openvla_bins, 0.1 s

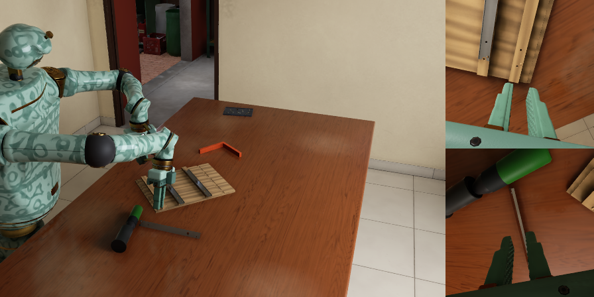R -209 182 1540, -11 98 15, 29 -11 95, 17. L -301 36 1766, -1 90 45, -89 20 -41, 19. Base. Camera 937, 1 -89 -45

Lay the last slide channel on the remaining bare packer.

127 136 129 128 128 128 40 128 128 128 128 128 128 45 128 128 128
